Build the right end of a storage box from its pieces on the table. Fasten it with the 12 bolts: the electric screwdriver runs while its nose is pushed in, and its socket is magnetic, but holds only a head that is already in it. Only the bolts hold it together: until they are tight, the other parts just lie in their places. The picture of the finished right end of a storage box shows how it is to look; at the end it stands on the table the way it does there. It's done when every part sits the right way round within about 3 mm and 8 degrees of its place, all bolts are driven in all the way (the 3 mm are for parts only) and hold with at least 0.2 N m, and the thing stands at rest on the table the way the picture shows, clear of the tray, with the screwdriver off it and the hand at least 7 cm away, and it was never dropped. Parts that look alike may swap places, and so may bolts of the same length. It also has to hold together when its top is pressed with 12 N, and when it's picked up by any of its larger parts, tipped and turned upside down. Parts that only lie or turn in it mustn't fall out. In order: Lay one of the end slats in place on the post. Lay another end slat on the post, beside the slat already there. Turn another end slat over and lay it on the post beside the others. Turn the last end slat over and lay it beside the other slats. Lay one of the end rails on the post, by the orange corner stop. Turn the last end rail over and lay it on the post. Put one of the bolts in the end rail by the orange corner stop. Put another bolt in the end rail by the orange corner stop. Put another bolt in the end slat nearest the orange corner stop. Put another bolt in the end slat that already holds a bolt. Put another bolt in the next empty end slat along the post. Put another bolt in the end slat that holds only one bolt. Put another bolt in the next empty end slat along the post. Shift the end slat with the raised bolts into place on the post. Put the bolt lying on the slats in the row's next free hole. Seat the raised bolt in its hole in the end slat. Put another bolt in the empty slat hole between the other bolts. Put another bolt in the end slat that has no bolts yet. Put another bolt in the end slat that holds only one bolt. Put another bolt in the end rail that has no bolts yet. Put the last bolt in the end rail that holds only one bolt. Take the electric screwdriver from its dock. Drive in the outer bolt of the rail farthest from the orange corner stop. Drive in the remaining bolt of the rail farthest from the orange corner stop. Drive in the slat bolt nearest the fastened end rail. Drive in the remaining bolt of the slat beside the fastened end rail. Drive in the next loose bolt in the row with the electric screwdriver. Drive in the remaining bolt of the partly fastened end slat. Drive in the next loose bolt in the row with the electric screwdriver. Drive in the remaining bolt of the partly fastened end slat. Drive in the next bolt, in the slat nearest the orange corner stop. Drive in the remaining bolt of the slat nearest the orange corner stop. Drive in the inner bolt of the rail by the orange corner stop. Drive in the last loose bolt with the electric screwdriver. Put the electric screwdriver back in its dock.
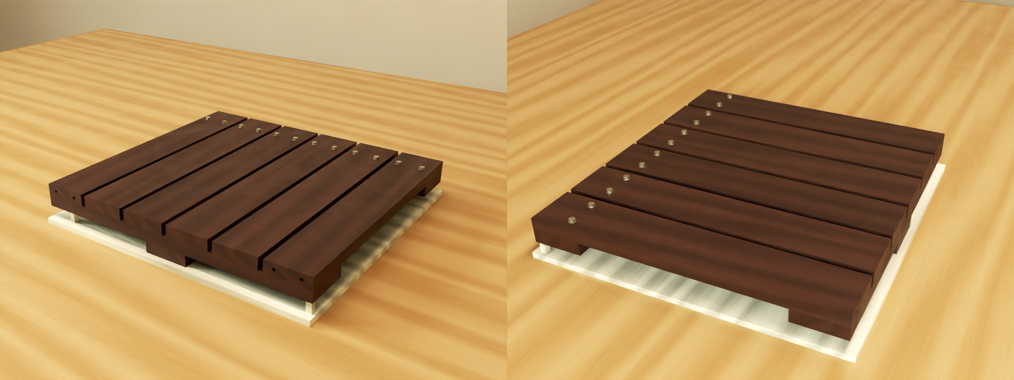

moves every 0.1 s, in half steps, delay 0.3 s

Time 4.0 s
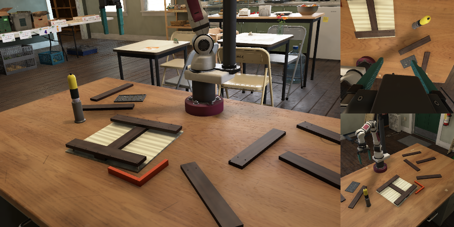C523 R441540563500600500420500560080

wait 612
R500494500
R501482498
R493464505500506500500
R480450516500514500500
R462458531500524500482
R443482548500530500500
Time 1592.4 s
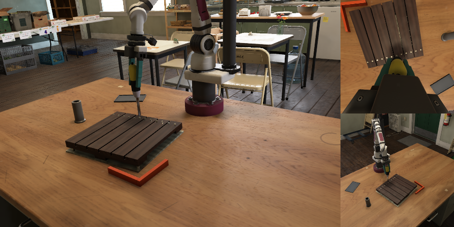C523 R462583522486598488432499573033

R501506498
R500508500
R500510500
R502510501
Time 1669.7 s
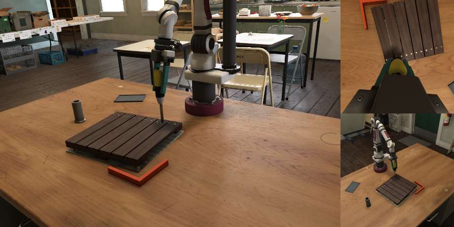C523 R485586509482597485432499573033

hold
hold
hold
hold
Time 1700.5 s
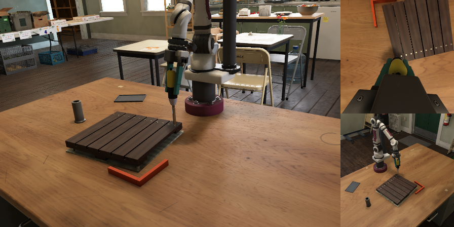C523 R497586503482597484432500574033

hold
hold
hold
hold
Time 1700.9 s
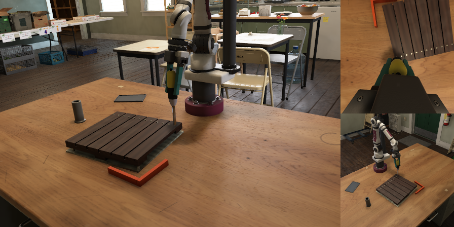C523 R497586503482597483432500574033

hold
hold
hold
R499506502
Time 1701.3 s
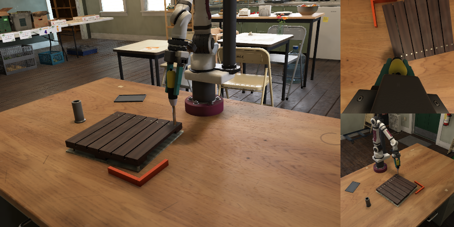C523 R497586503482597483432500574033

R501506503
hold
R500506500
hold
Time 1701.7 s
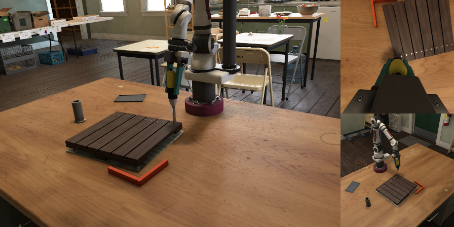C523 R497586503482597483432500574033

R500506500
hold
hold
hold
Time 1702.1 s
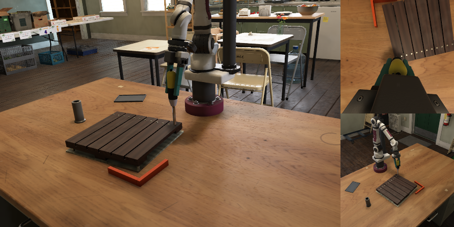C523 R497586503482597483432500574033

R499506502
hold
R499506502
hold
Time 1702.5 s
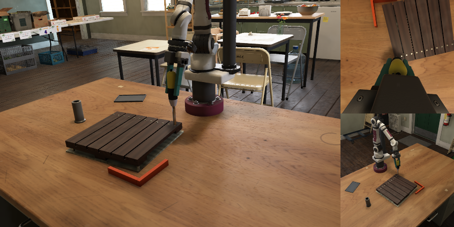C523 R497586503482597483432500573033

hold
R500506500
hold
hold
